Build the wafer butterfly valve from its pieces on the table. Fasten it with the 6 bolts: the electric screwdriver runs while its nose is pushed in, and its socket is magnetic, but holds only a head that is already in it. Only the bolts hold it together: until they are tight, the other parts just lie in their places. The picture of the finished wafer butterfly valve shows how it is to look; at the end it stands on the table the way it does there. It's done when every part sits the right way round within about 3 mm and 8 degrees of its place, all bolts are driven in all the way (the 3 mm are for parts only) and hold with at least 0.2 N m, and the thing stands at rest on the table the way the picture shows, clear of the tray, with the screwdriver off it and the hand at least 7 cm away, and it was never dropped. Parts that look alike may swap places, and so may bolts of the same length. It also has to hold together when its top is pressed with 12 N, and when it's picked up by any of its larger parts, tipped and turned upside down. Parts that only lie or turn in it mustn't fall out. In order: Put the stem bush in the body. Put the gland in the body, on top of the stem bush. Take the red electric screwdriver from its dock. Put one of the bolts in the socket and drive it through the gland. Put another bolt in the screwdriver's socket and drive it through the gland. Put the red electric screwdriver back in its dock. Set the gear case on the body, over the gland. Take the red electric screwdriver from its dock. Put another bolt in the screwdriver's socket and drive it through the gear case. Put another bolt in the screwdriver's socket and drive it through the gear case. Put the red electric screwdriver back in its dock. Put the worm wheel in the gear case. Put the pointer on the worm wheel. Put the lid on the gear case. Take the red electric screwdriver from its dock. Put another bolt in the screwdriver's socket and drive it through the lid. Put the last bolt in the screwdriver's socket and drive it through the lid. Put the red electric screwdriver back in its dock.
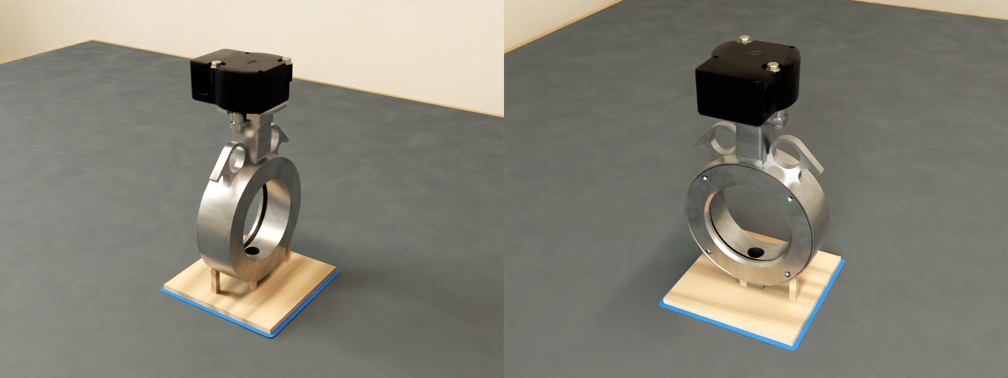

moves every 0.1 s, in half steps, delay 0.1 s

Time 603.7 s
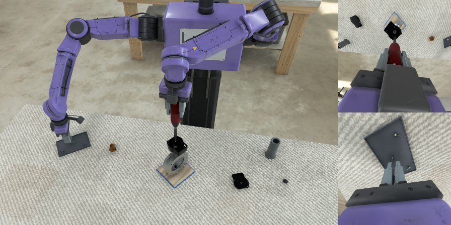C546 R375745449495600499517500402009e401643515 L500668414500600500405499530035e573602453

L500504500
L500504500
L500504500
L502504501
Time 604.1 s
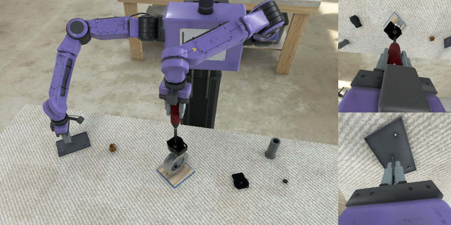C546 R375745449495600499517500402009e401643515 L499669414500600501405500530035e573603453

L502504501
L502504501
hold
L503502500
hold
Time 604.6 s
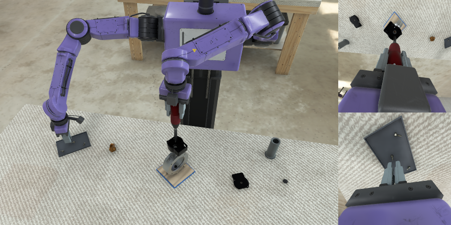C546 R375745449495600499517500402009e401643515 L500670414500600501405499530035e573603452

L500498500
hold
hold
hold
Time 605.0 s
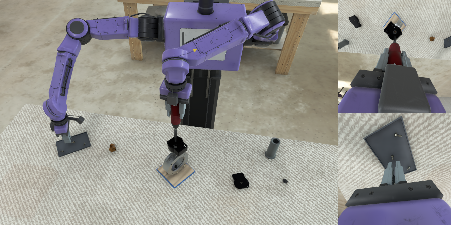C546 R375745449495600499517500402009e401643515 L500670414499600500405499530035e573603452

hold
hold
hold
hold
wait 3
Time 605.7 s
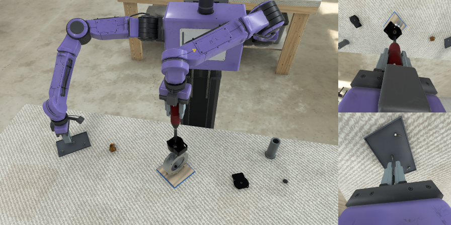C546 R375745449495600499517500402009e401643515 L499670414500600500405500530035e573603452

L501504498
L501506498
L501510498
L500512500
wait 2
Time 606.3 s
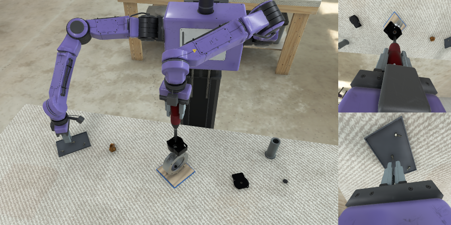C546 R375745449495600499517500402009e401643515 L500670414499600500405499530035e573603452

L500508500
L501510498
hold
L501510498
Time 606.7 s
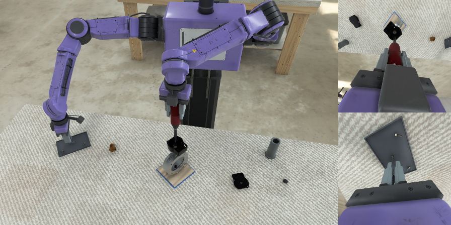C546 R375745449495600499517500402009e401643515 L500670414500600500405499530035e573603452

hold
hold
L500510500
hold
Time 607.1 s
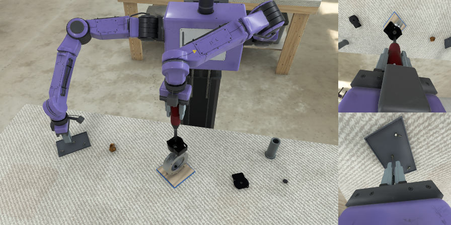C546 R375745449495600499517500402009e401643515 L500671414499600500405499530035e573603452

L500510500
L501510498
hold
hold
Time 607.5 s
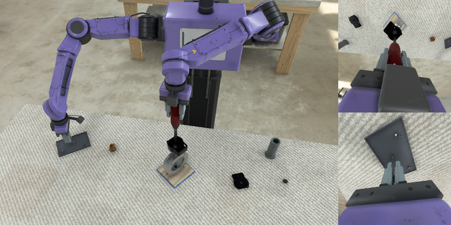C546 R375745449495600499517500402009e401643515 L500671414499600500405499530035e573603452

hold
hold
hold
hold
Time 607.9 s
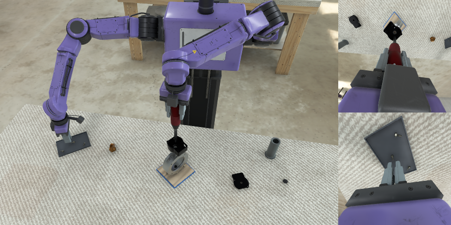C546 R375745449495600499517500402009e401643515 L500671414499600500405499530035e573603452

Le451458561
hold
L500506500498500499500
hold
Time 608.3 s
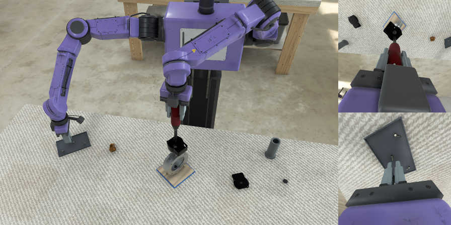C546 R375745449495600499517500402009e401642515 L500671414499600501405499530035e568598459

L498508499
L501510498
L501512498
L501510498
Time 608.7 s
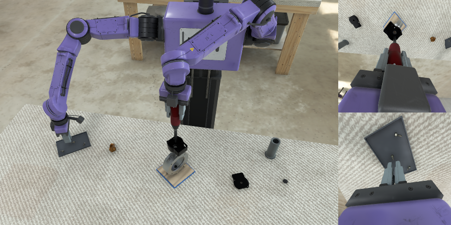C546 R375745449495600499517500402009e401642515 L500671414499600500405499530035e567598460

hold
hold
L500510497
L501512498
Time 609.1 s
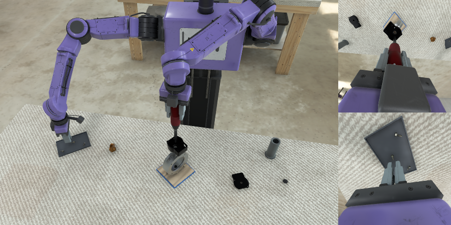C546 R375745449495600499517500402009e401642515 L500672414500600500405500530035e567598460

hold
hold
hold
hold
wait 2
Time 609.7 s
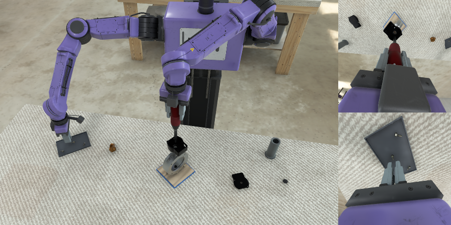C546 R375745449495600499517500402009e401642515 L500672414499600500405499530035e567598460

hold
hold
hold
L500512497
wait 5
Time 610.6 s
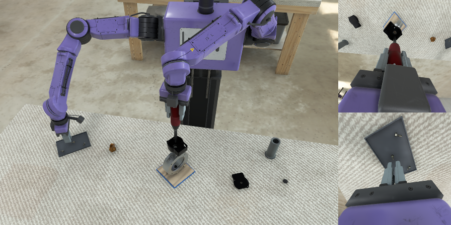C546 R375745449495600499517500402009e401642515 L500672414499600500405499530035e567598460

hold
Le482494518
hold
hold
hold
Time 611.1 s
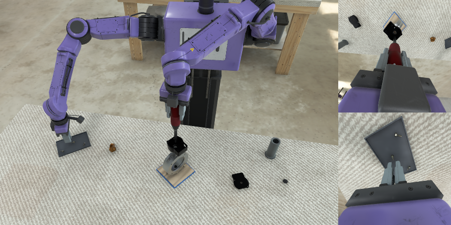C546 R375745449495600499517500402009e401642515 L500672414499600500405499530035e566597461

hold
L501510498
L501508498e505502494
L501504498
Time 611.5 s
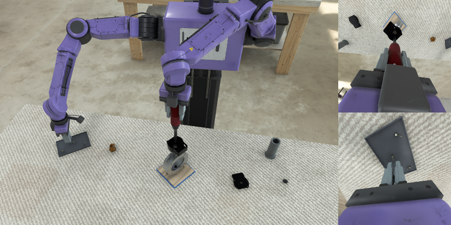C546 R375745449495600499517500402009e401643515 L500672414500600500405500530035e565597462

L500498497e510504488
L500488497
L498480499
L501468498
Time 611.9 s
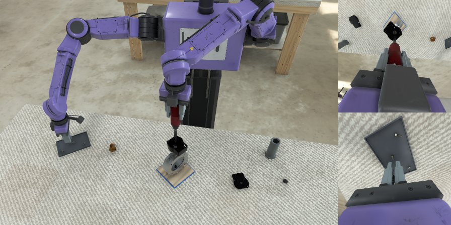C546 R375745449495600499517500402009e401643515 L499671414500600500405500530035e566597461

L501454498
L503444500
L502446501
L502454501
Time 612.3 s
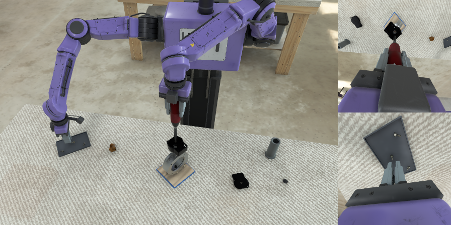C546 R375745449495600499517500402009e401642515 L500666414500600500405500530035e567596462

L500466500
L500480500
hold
hold
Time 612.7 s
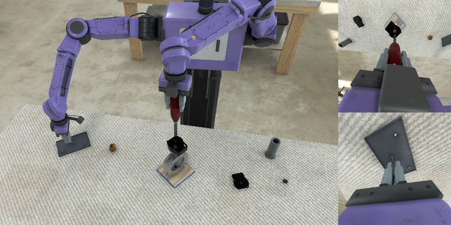C546 R375745449495600499517500402009e401642515 L500660414500600500405500530035e567595463

L502496501
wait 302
R502502501
R502504501
R503510503500502500500
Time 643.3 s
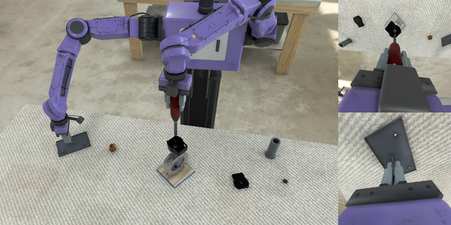C546 R375745449495600499517500402009e401642515 L500660414500600500405500530035e567595463

R503516503
R505520504
R505524504500502500500
R503522503
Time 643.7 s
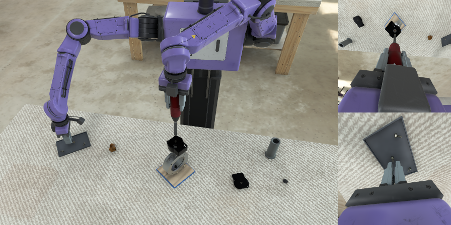C546 R375747449495600499517500401009e401642513 L500660414500600500405500530035e567595463

R502520501500502500500
R499514502
hold
R499504502
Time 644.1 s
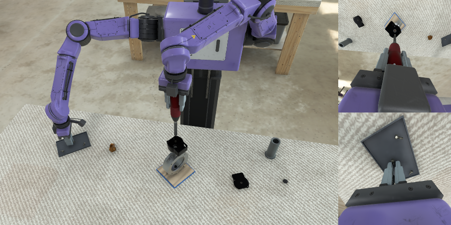C546 R375750449495600500516500401009e401643511 L500660414500600500405500530035e567595463

hold
R500500500
hold
R500500500500500500491
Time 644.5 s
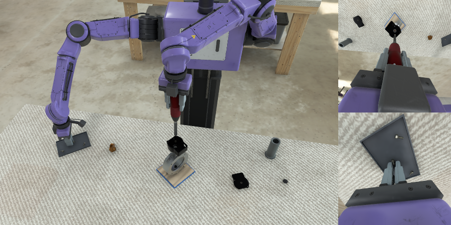C546 R375751449495600499516500401009e401643511 L500660414500600500405500530035e567595463

hold
hold
hold
hold
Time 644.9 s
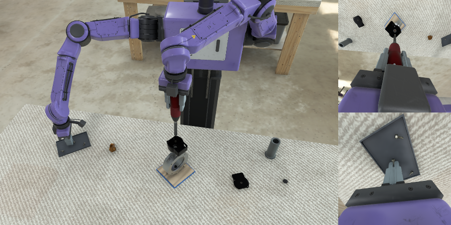C546 R375751449495600499516500401002e401643510 L500660414500600500405500530035e567595463

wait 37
R502492501 L506494505
R502484501 L515488513
R502468501 L532478524
R504452501 L547468537
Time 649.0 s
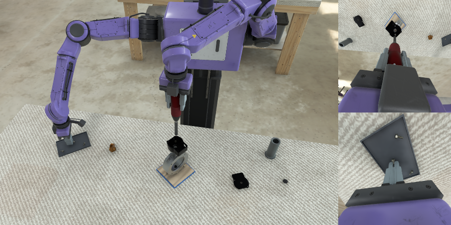C546 R375750449495600499516500401002e401643511 L500660414500600500405500530035e568595463

R517438499501500496500 L569458551
R535432499502500491500 L587450564e592440547
R566434496503500481500 L599444572
R596438495504500474500 L605442574e614448555
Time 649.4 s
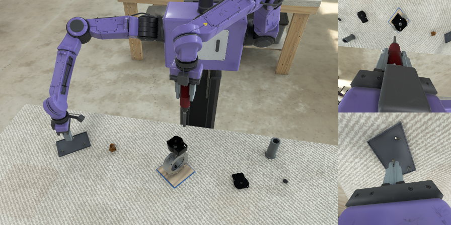C546 R378741449497600500516500401002e400642517 L510654422499600500405499530035e576587468

R621444493505502467500 L599446572e617466542
R637450491506500463500 L589450565e617482524
R644454489505500460500 L571460553e598496508
R648458487507500458500 L553468537
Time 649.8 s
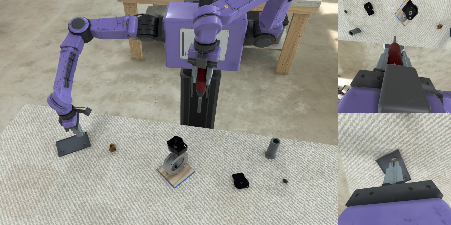C546 R395733448513599502515500401002e400645523 L524646432499600499405499530035e593581475

R649458486507500458500 L534480521e548504499
R651456487505502457500e501486483
R651454487505502457500
R648454487505502457500
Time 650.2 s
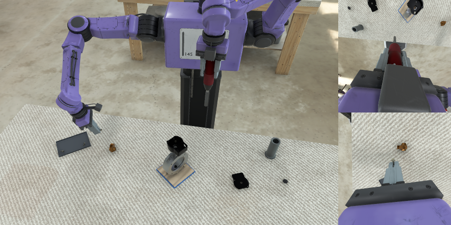C546 R416727446532594504515500401002e400643522 L530643436499600500405500531035e603581476

R646452486505502457500e503476466
R646452483505500457500
R649450483505500457500
R651450484505500457500
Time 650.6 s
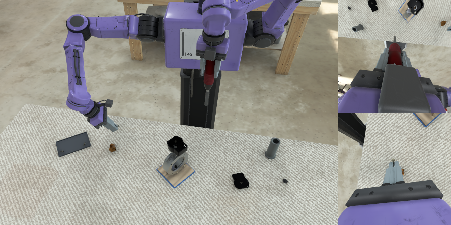C546 R440719443554584507514499401002e401639516 L530643436500600500405500530035e603581475

R649450486507502458500e508482454
R649448486507502458500
R649450486507502458500
R649450486505502457500
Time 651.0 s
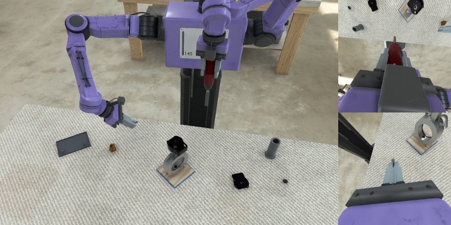C546 R459712441568573509514500401002e402636511 L530643436500600500405500531035e603580475

R649450486505502457500
R646450486506502456500
R646448486506502456500e521510439
R645448487505502457500
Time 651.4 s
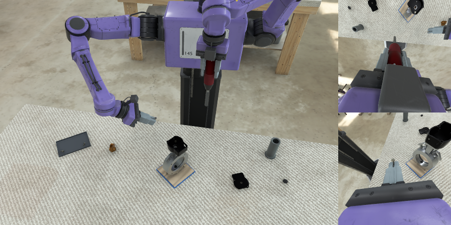C546 R481705439581557511514500401002e404634502 L530643436500600500405500531035e603580475

R644448486507502458500
R642448485507502458500
R641452486505502460500
R638456489506502463500
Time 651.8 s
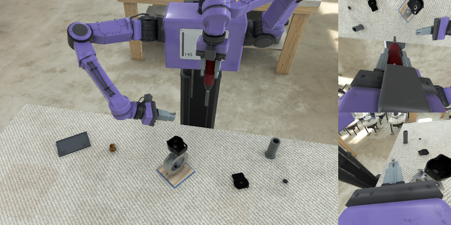C546 R501697437591539513514500401002e408636492 L530643436500600500405500531035e603581475

R629464494505502467500
R618470498505502475500e532534444 L500498503
R599478501503502484500
R584484503
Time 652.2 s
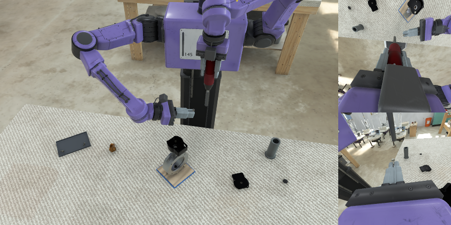C546 R520692436596523513514500401002e413640482 L530643436500600500405500530035e603581475

R563492504
R546498505500502497500
R529498503
R514500502
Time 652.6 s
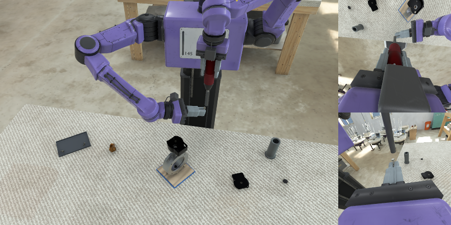C546 R529690437597521513513500401002e417642477 L530644436500600500405500531035e603580475

hold
hold
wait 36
L502500501e504510495
L502504504
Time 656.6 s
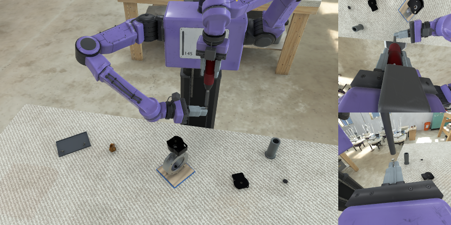C546 R530690437597521512513500401002e417642476 L530643436500600500405500531035e603580475

L503512505e513516485
L503514508
L503514508
L503510505
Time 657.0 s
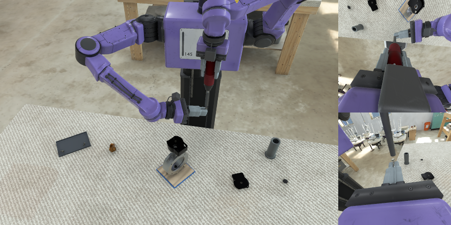C546 R530690437597521512513500401002e417643477 L530645436500600500405500531035e605582474

L502506504
hold
hold
hold
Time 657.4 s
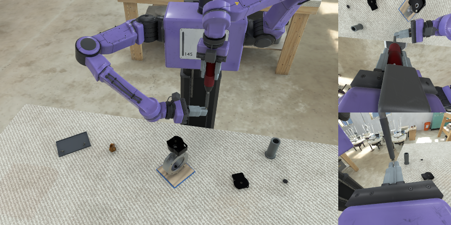C546 R530690437597521512513500401002e417643477 L530647437500600500405500531035e605582473

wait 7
L502500501
L500502500
L500504500
hold
L500504500
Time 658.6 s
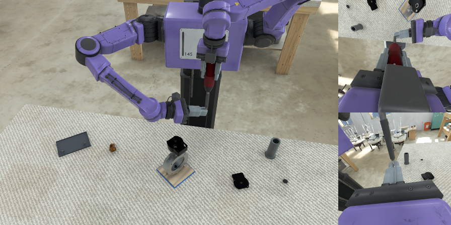C546 R531690437597521512513500401002e417643477 L530647437500600500405500530035e605582473

hold
L500504500
L500504500
L500506500
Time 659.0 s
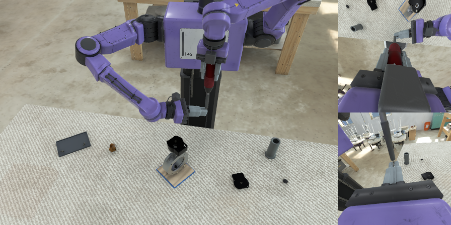C546 R530690437597521512513500401002e417643476 L530648437500600500405500531035e605583473

L500496500
hold
hold
hold
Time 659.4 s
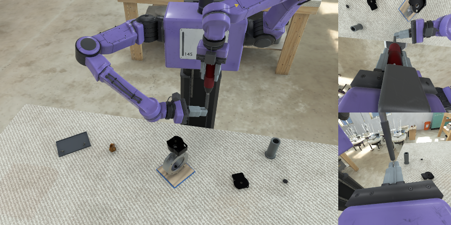C546 R531690437597521512513500401002e417643476 L530648437500600500405500531035e605583473

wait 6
L502500501500506500500
L502502501500516500500
L503504503500530500500
L502502501500544500500
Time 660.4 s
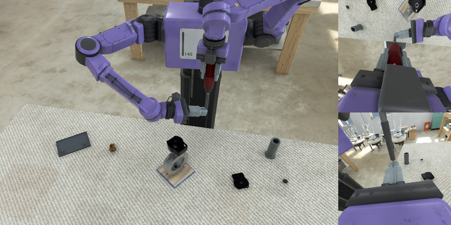C546 R530690437597521512513500401002e417643476 L530648437499600500406499534035e606583472

L502502501500552500500
L502502501500556500500
L502502501500556500500e513520472
L499500502500556500500
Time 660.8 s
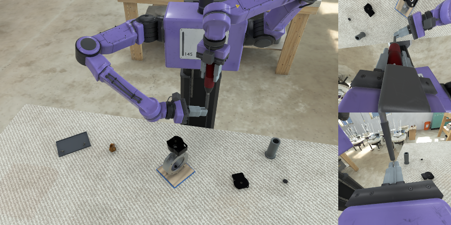C546 R531690437597521512513500401002e417643476 L531648437499600500416499554035e607585470

L499498502500556500500
L500498500500556500500
L499498502500556500500
L502498501500556500500e512524474
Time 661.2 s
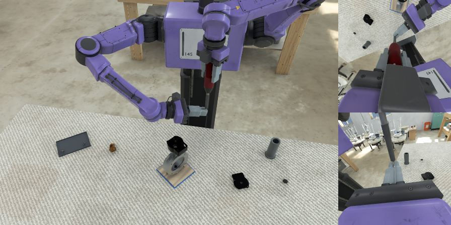C546 R531690437597521512513500401002e417643477 L531648437499600500434499576035e609587466

L502498501500558500500
L502498501500558500500
L502498501500558500500
L502498501500556500500
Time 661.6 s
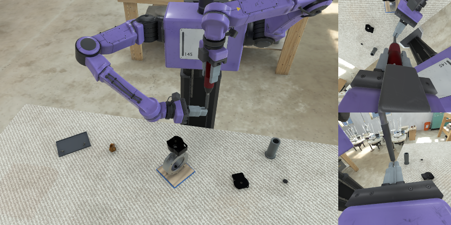C546 R531690437597521512513500401002e417643477 L531648437499600500459499591035e611591462

L500498503500544500500
hold
L500498500501514498500
hold
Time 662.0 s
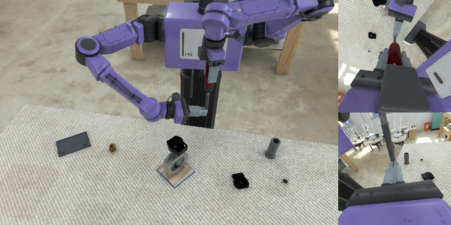C546 R531690437597521512513500401002e417643477 L531648437499600500483500599035e612593460

hold
hold
hold
hold
hold
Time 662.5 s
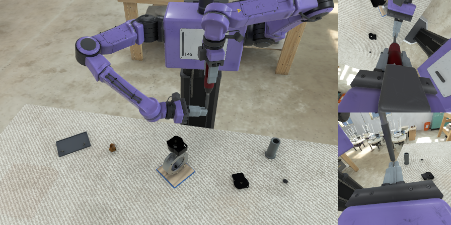C546 R531690437597521512513500401002e417643477 L531648437499600501485499599035e611593459

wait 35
R500500500500500500515
hold
hold
hold
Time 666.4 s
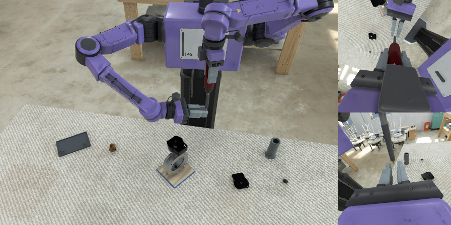C546 R531690437597521512513500401017e417643477 L531648437499600501485499599035e611593459

R499500502
R494498500
R484496500 L500496503
R469492497 L500492503
R447488494 L499486502
R420484489 L495480496499496502500
